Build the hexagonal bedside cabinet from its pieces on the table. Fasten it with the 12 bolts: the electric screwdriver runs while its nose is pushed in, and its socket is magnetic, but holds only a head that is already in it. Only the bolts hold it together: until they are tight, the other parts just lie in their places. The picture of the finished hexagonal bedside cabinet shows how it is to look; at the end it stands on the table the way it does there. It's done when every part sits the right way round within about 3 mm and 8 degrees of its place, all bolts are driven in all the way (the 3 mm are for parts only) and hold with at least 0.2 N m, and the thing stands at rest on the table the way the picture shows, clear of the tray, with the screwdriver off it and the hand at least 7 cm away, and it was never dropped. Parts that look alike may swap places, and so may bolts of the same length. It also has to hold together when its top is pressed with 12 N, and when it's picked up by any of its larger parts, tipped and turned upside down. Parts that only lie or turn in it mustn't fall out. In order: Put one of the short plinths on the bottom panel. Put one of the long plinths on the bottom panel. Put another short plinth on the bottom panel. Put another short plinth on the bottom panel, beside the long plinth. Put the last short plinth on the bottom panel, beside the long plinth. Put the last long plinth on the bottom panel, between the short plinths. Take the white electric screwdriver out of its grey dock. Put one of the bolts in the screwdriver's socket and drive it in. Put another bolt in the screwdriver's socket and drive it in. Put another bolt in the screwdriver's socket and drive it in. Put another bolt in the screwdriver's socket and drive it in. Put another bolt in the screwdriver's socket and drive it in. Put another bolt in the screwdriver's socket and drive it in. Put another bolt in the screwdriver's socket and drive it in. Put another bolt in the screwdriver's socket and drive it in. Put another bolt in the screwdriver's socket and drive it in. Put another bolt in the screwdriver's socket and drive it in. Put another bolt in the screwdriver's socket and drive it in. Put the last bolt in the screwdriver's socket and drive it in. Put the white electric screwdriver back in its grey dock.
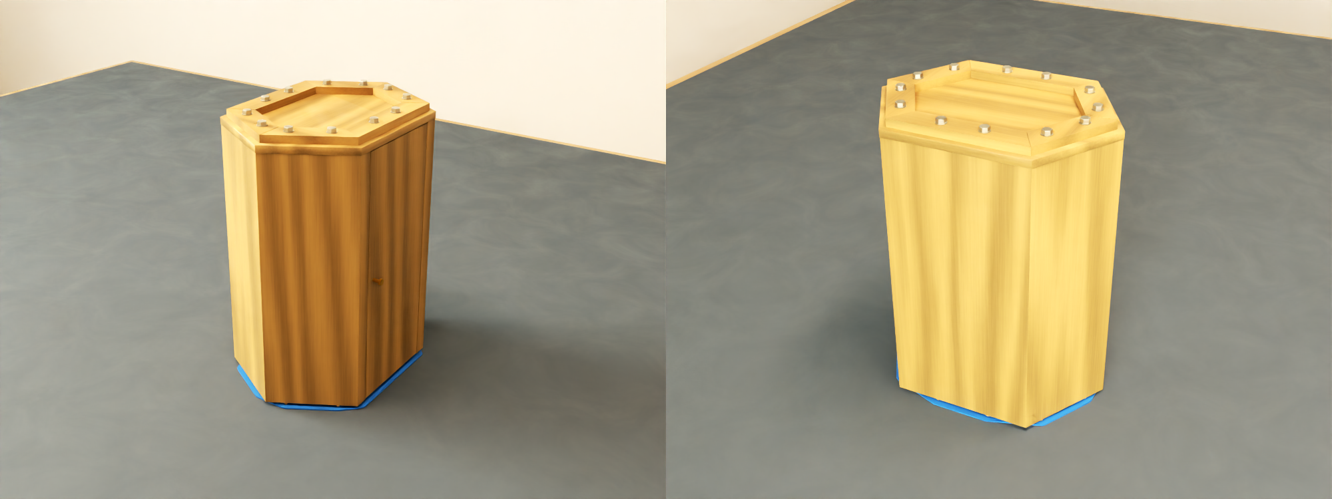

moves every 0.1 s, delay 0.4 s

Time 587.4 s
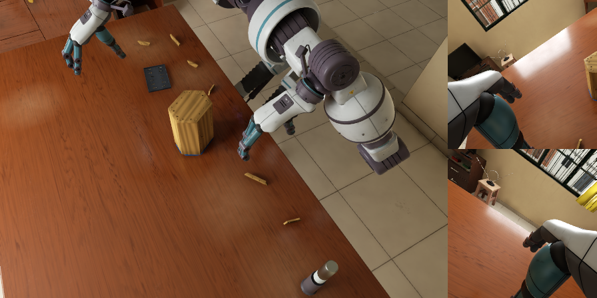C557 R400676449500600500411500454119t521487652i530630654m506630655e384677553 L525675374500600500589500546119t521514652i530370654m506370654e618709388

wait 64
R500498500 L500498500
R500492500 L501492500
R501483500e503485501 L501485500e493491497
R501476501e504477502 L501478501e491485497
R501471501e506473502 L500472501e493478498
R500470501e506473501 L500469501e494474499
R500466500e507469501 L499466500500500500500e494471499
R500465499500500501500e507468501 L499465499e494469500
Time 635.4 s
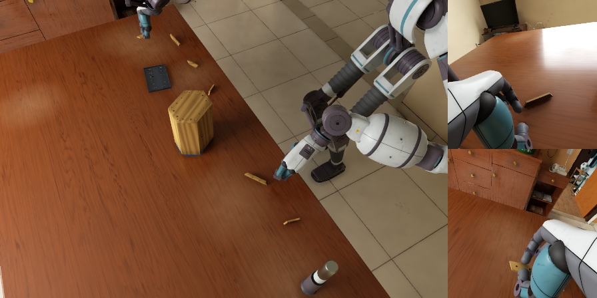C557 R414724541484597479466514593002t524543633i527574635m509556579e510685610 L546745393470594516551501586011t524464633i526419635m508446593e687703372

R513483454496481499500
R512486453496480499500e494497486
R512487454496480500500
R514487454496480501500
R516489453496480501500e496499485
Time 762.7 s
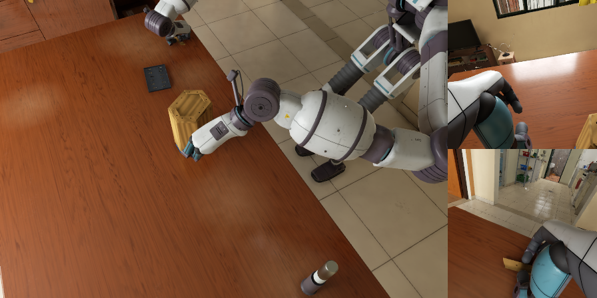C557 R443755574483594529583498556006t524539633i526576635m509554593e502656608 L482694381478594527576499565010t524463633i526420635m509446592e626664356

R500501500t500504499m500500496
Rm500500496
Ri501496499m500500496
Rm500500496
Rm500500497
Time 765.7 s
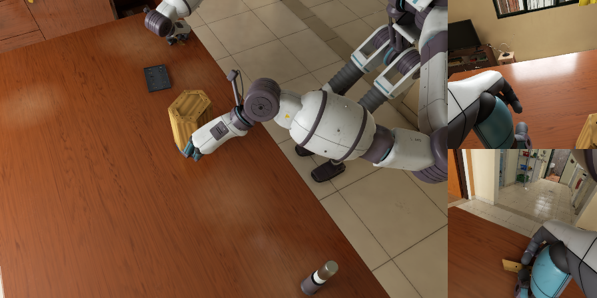C557 R443755574483594529583498556002t524542633i527573635m509556578e506670612 L482694381478594527576499565010t524463633i526420635m509446592e626664356

R502481493505510511500e495478499
R502481491505511513500e494474496
R503482490505512514500e494472494
R502481488504512515500e494470491
R504484486504512514500e494478490
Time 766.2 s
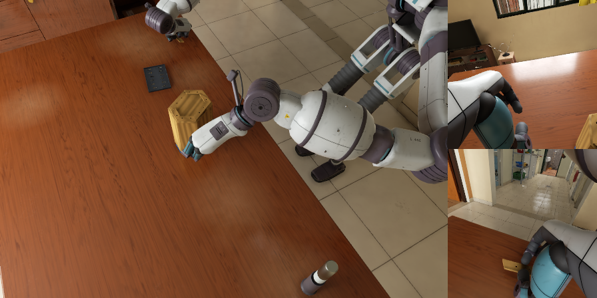C557 R443749574476591534586503551002t524542633i527573635m509556578e505664613 L482694381478594527576499565010t524463633i526420635m509446592e626664356

R503485485504512514500
R503487483504513514500
R502486482504513515500
R502486481503513515500e495489487
R502487481503512515500e494482485
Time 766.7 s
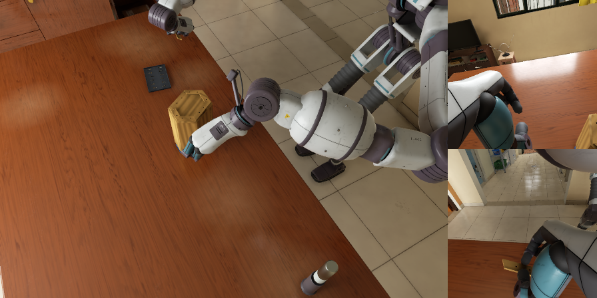C557 R444739569462579548591523534002t524542633i527573635m509556578e502650609 L482694381478594527576499565010t524463633i526420635m509446592e626664356

R502487481502512515500
R503489481502513514500
R501489480501513514500
R502491480501513514500
R502491480501513515500e497495486
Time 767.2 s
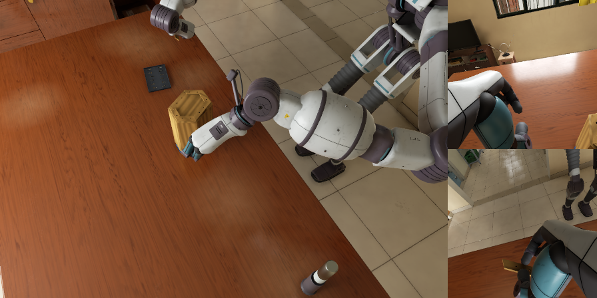C557 R445732560455564562587546515002t524542633i527573635m509556578e499645604 L482694381478594527576499565010t524463633i526420635m509446592e625664356

R501490479501513515500
R500490479500513515500
R502493481500513514500
R501491480500513515500
R501491480499513515500
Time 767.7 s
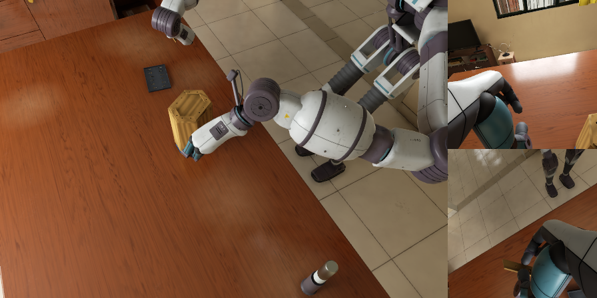C557 R446726551456551574574567498002t524542633i527573635m509556578e498643597 L482694381478594527576499565010t524463633i526420635m509446592e625664356

R501491479499513515500
R501491479499513514500e497494486
R501493479498513514500
R502494479498513514500
R501492479497513515500
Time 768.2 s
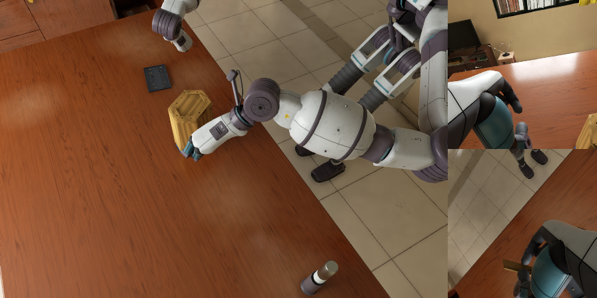C557 R447721540463540584551584483002t524542633i527573635m509556578e496642590 L482694381478594527576499565010t524463633i526420635m509446592e626664356

R501493478497513515500
R501493478497513514500
R501493478496513514500t501505498
R500493479496513514500e499494488
R500493479496513514500
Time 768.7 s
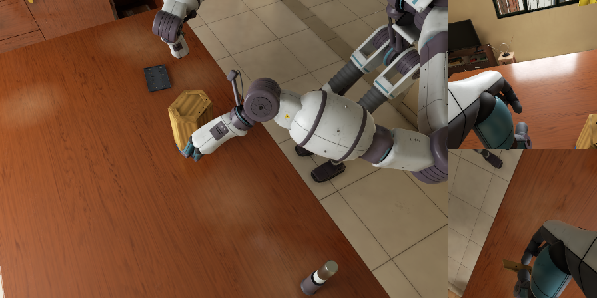C557 R448717530474534590523593471002t524542633i527573635m509556578e495640583 L482694381478594527576499565010t524463633i526420635m509446592e625664356

R501493480495513513500
R502494479495513513500
R502494479495513514500
R501494479494513514500
R500493479493513513500
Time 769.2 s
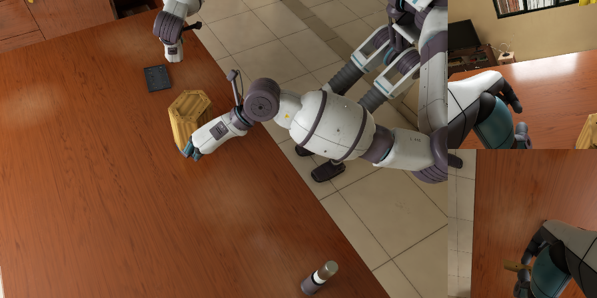C557 R449713519488535593491593464002t525542633i527573635m509556578e494639577 L482694381478594527576499565010t524463633i526420635m509446592e626664356

R500493480493514513500
R501494480494514513500e500495491
R501494480494513512500
R501494480493513512500
R501493480492513512500
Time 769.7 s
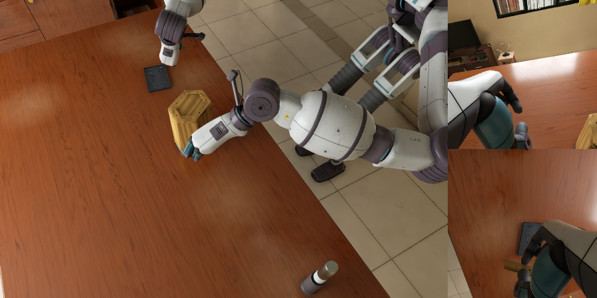C557 R450710508501543590460583461002t525542633i527573635m509556578e494638572 L482694381478594527576499565010t524463633i526420635m509446592e626664356

R502493480492513512500
R502493480492513512500
R502494480491513512500
R502494481491513512500e500496495
R502494481491514512500
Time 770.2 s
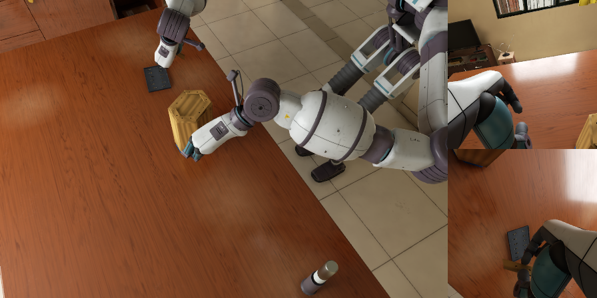C557 R451707497512555582434566465002t525542633i527573635m509556578e494637568 L482694381478594527576499565010t524463633i526420635m509446592e626664356

R502494480491514511500
R503495479490513511500
R503495479490513511500
R503496481490513510500
R503496481489513510500
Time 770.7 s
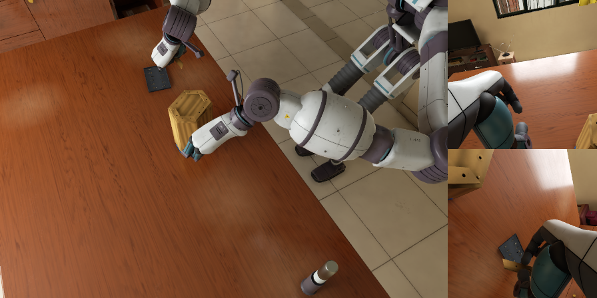C557 R452705486517570569415545474002t525542633i527573635m509556578e494635565 L482694381478594527576499565010t524463633i526420635m509446592e626664356

R503496482489513510500e500500497
R504495481489513510500
R504495481489513509500
R504495481488512509500
R503496481488512509500
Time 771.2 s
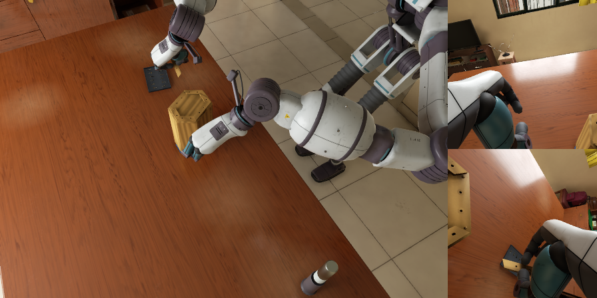C557 R454703475517585550404525490002t525542633i527573635m509556578e494637563 L482694381478594527576499565010t524463633i526420635m509446592e626664356

R503496481488513509500
R503497481487513509500
R504498481487513508500e501505494
R504498480487512508500
R504497480487512508500
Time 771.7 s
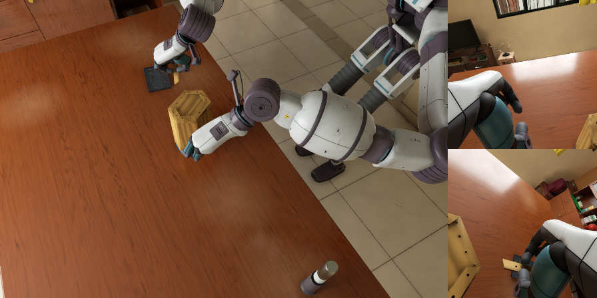C557 R455701464511595528401508509002t525542633i527573635m509556578e494638561 L482694381478594527576499565010t524463633i526420635m509446592e625665356

R504501480487512507500
R504500479486512507500
R504500480486512507500
R504501482486512507500e500510492
R503502483486511506500
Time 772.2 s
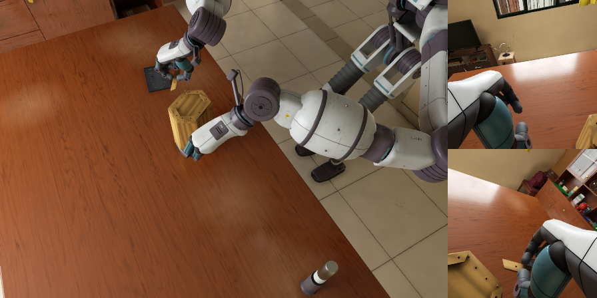C557 R457699453500600504405499531002t525542633i527573635m509556578e495642557 L482694381478594527576499565010t524463633i526420635m509446592e626664356

R503504484487510505500
R502505487490508504500
R502508491493506503500
R501507495496504502500
R500505498
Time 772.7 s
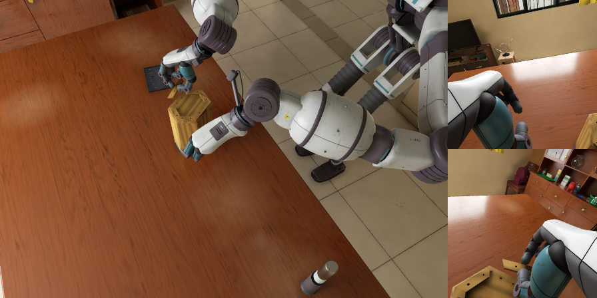C557 R458700442487597481414498551002t525542633i527573635m509556578e495648553 L482695381478594527576499565010t524463633i526420635m509446592e625665356

R500504500
hold
hold
hold
hold
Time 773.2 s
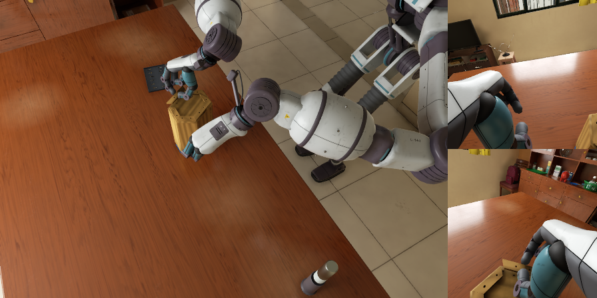C557 R459702437480594471419501559002t525542633i527573635m509556578e496653551 L482694381478594527576499565010t524463633i526420635m509446592e625665356

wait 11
R500501500
R500503500499500500500
R500505500
R500506500
R500505499e500500500
R501504499
R502503499
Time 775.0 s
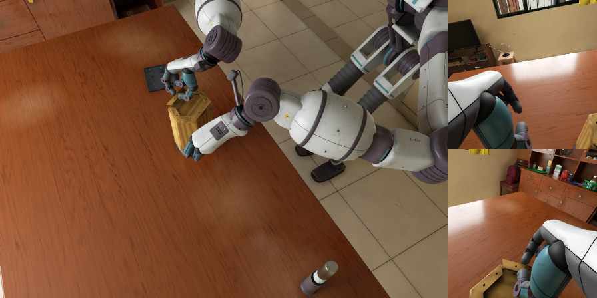C557 R459704438480594471419501559002t525542633i527573635m509556578e496654551 L482694381478594527576499565010t524463633i526420635m509446592e625665356

R503503499
R503501499
R502500499
Rt500505498i501495498
R500501500
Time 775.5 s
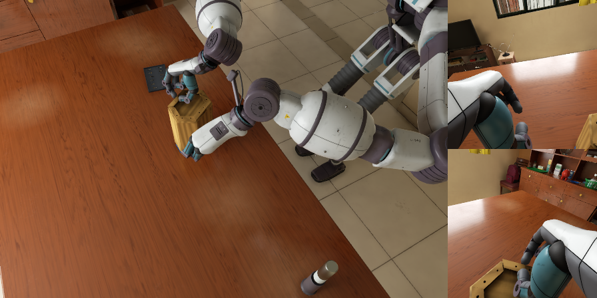C557 R459706437480594471419501559002t525542633i527573635m509556578e496655551 L482694381478594527576499565010t524463633i526420635m509446592e625665356

hold
R500501499
R501500499
R501500500
R500501501
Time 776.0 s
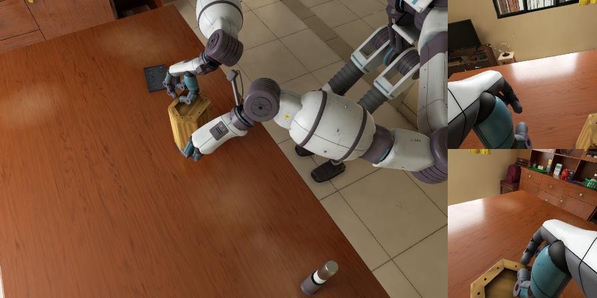C557 R460706437480594471419501559002t525542633i527572635m509556578e496655551 L482694381478594527576499565010t524463633i526420635m509446592e625665356

hold
hold
R499501500
hold
R500501500
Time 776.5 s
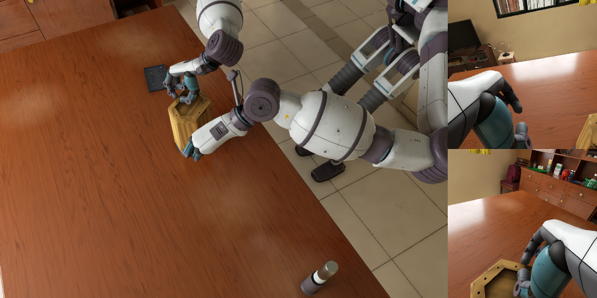C557 R460706437480594471419501559001t524542633i527573635m509556578e496655551 L482694381478594527576499565010t524463633i526420635m509446592e625665356

R500502500
hold
R499502501
hold
hold
hold
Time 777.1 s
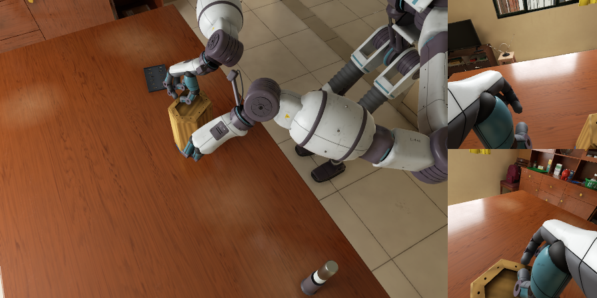C557 R460707437480593471419501559002t524542633i527572635m509556578e496655551 L482694381478594527576499565010t524463633i526420635m509446592e625665356

hold
hold
hold
hold
hold
Rt501505498
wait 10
Rt500503499i500497499
Rt500501500i500499500
Rt500499500i500501500
R499501500
Rt500499500i500502500
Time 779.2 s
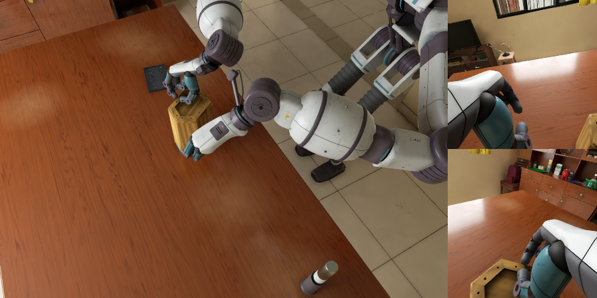C557 R460707437480593471419501559002t525542633i527572635m509556578e496655551 L482694381478594527576499565010t524463633i526420635m509446592e625665356

Rt500498500i500503500m500500501
R500500500t500495500i499505500
Rt500494501i499505500m500499506
Rt500496500m500498509
Rm500498509
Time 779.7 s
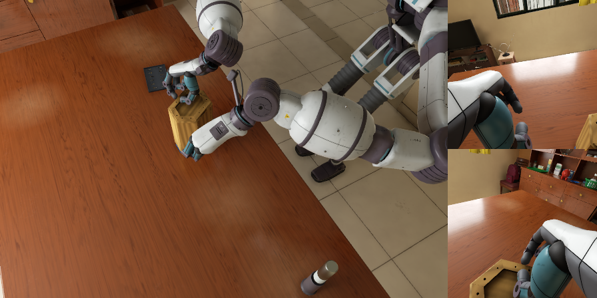C557 R460707437480594471419501559004t524541633i527574635m509556578e496655551 L482694381478594527576499565010t524463633i526420635m509446592e625665356

Rt500499500m500500507
Rt500501500m500501505
R500499500
R500498500t500502500
R500498500
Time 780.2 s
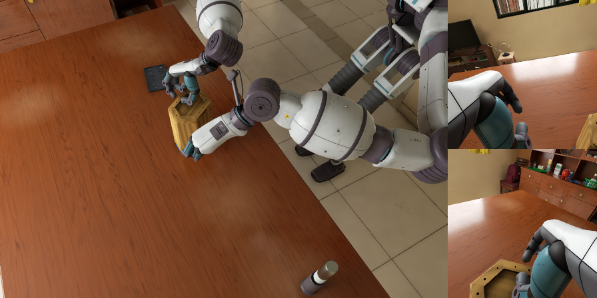C557 R460707437480594471419501559011t524535633i526579635m509553589e496655551 L482694381478594527576499565010t524463633i526420635m509446592e625665356

hold
hold
hold
hold
hold
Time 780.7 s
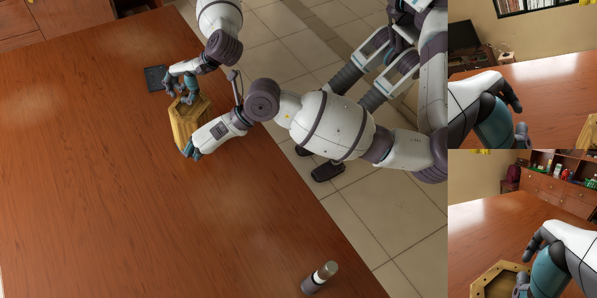C557 R460706437480594471419501559009t524537633i526579635m509555592e496655551 L482694381478594527576499565010t524463633i526420635m509446592e625665356

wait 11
R500499500
R500497500
R500494500499499500500
R499490501499497500500e499492506
R498486503500494500500
R497480506500490500500
R496478510500486500500
R493474515500483500500
R492474519500481499500e498484541
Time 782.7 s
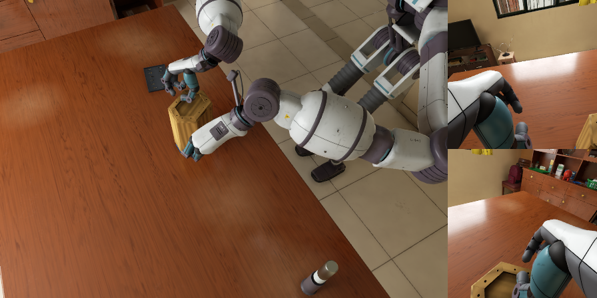C557 R459703437481593470418502557009t524537633i526579635m509555592e496654552 L482694381478594527576499565010t524463633i526420635m509446592e625665356

R491477522500480499500
R489478523499480500500
R489481524499480500500
R489481525499480499500e505492545
R488483526499479499500
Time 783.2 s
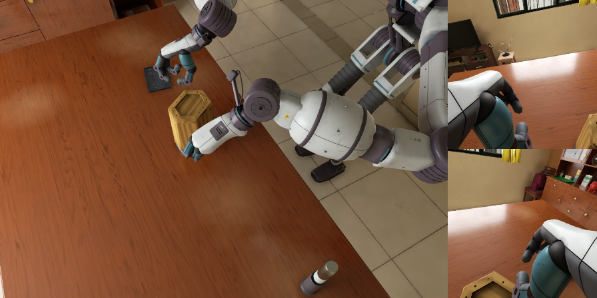C557 R457691444490594466405501532009t524537633i526579635m509555592e494647566 L482694381478594528576499565010t524463633i526420635m509446592e626664356

R488483526499480500500
R489486523499482500500
R491488519499485500500
R493492514500489499500
R495495509500493499500
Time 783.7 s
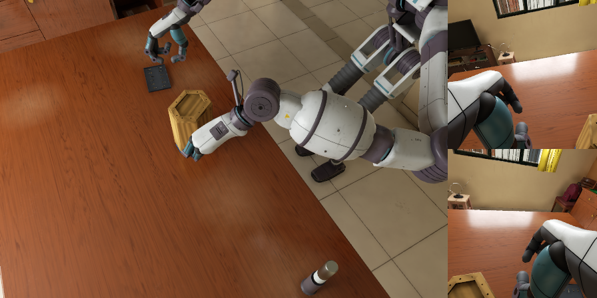C557 R452682456503594465400502497009t524537633i526579635m509555592e496642588 L482694381478594527576499565010t524463633i526420635m509446592e626664356

R498498504
hold
R500500500
hold
hold
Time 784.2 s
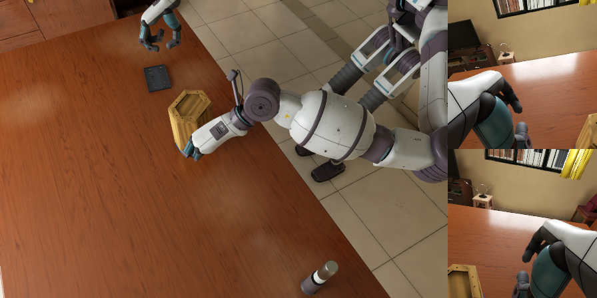C557 R448677464510593466403502476009t524537633i526579635m509555592e498642600 L482694381478594527576499565010t524463633i526420635m509446592e626664356

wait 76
B501500501
B509498505
B524494512
B540490520
B549488525
B549488526
B540490521
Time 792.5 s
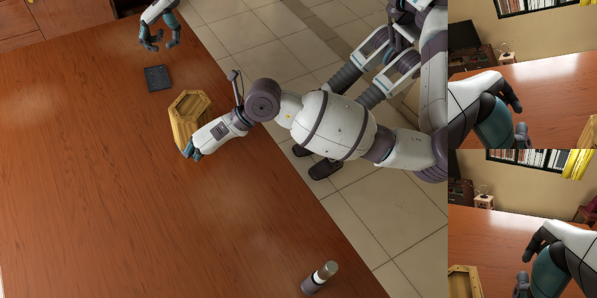C557 R448676462510593466403502475009t524537633i526579635m509555592e497642599 L482693379477594527576499565010t524463633i526420635m509446592e625664356

B525493513
L507494502500500501500
R506494503
hold
L500500500
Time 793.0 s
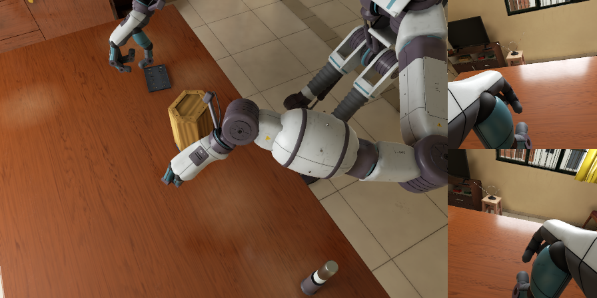C557 R428679441514593467405503468009t524537633i526579635m509555592e470642583 L469696362476594526570498571010t524463633i526420635m509446592e617664350

hold
hold
hold
hold
hold
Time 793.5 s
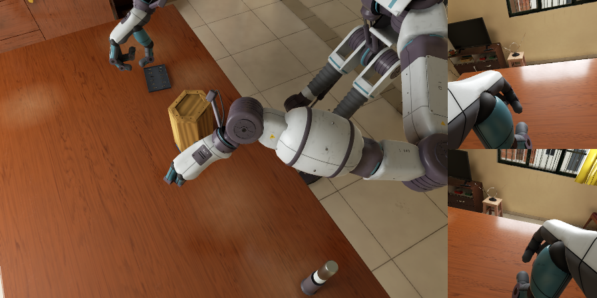C557 R430677441513593467405502468009t524537633i526579635m509555592e467642582 L471694362475593525570499571010t524463633i526420635m509446592e616664350

hold
hold
hold
hold
hold
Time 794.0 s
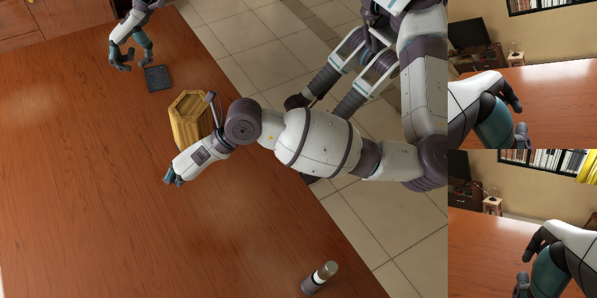C557 R430677441513593467405502468009t524537633i526579635m509555592e467642582 L470694362475593526570499571010t524463633i526420635m509446592e616664350

hold
hold
L500498500499501500500
L501494500498502500500
L502487500496503501500
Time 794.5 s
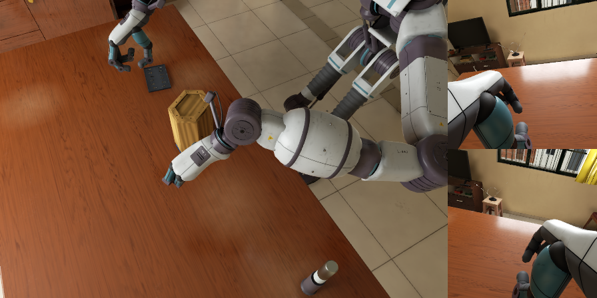C557 R430677441513593467405502468009t524537633i526579635m509555592e467642581 L470694362475593526570499571010t524463633i526420635m509446592e616664350

L504481500493505501500
L508475499490508501500
L514471498488510502500
L522472496486511502500
L529475494485512502500
L535482492484513502500e541485495
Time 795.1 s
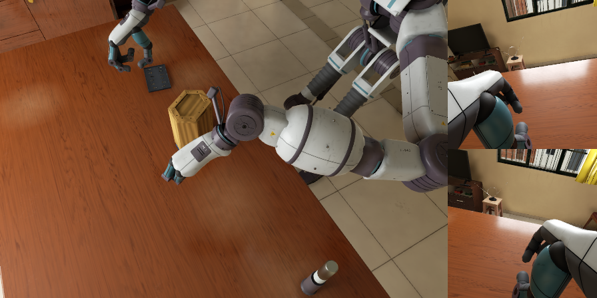C557 R429677441514593467405502468009t524537633i526579635m509555592e467642581 L471690361475595521573504568010t524463633i526420635m509446592e617663349

L539490490485513502500
L541497489485512502500
L541500487485512502500
L541505488485513502500
L541508489485513502500
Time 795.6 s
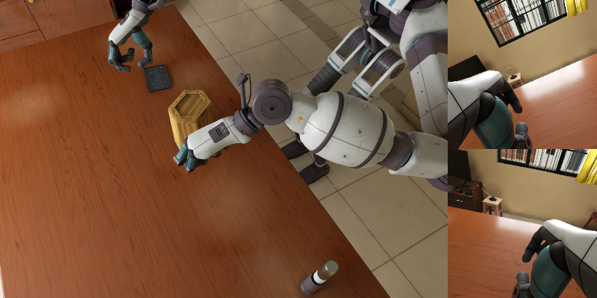C557 R429677441514593467405502468009t524537633i526579635m509555592e467642582 L483677358474597501584522549010t524463633i526420635m509446592e630656347

L541510489485513502500
L542512488485512502500
L542515487485512502500
L542516487485513502500
L540517487485513502500
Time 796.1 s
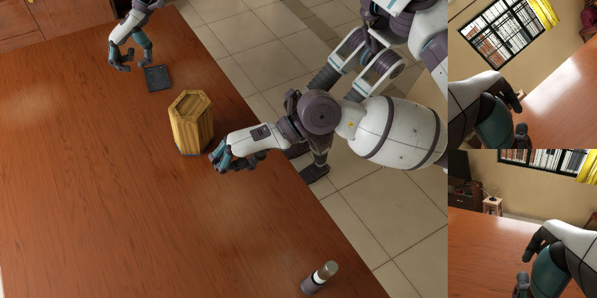C557 R429677441514593467405502468009t524537633i526579635m509555592e467643582 L504677352469593480591535521010t524463633i526420635m509446592e658651349

L539518487485513502500
L539520486485512502500
L539520486485512502500
L538521486485513502500
L537522485485513502500
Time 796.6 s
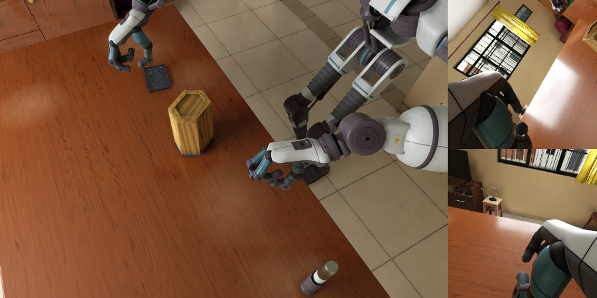C557 R430677441514593467405502467009t524537633i526579635m509555592e467643581 L524684345459583463591540489010t524463633i526420635m509446592e685641357

L537522484485512502500
L537521484485512502500e513477513
L537522485485512501500
L537524485485512501500
L535526485485513502500
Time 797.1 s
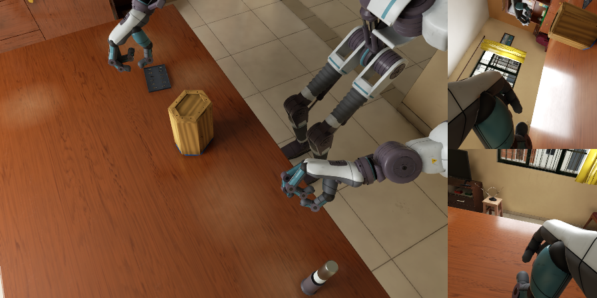C557 R430677441514593467405502468009t524537633i526579635m509555592e467643582 L544693337446569452583537459010t524463633i526420635m509446592e701629368

L534527484485513502500
L533528482484512501500
L532528480484512501500
L526526478485512502500
L519525477486511502500
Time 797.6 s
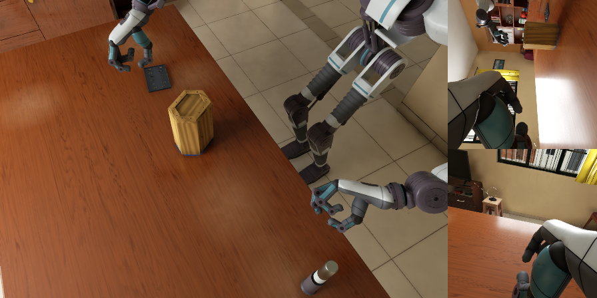C557 R429677441513593467405502468009t524537633i526579635m509555592e467643582 L562704330432553448570524433010t524463633i526420635m509446592e707621373

L510521478488509501500
L504516480491507500500
L499510485494505500500
L496504490496502500500
L495501495
